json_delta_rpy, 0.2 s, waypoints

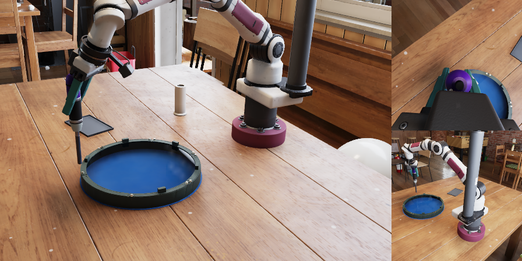R 583 45 211, 31 -31 -90, -69 -72 1, 30. Camera 787 1018 585, -44 -80 -41, -88 47 3

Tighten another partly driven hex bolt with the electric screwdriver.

{"arm": {"position": {"x": 1.9, "y": 2.0, "z": -5.0}, "rotation": {"roll": 0.3, "pitch": -0.3, "yaw": 0.1}, "grip": 0.00}}
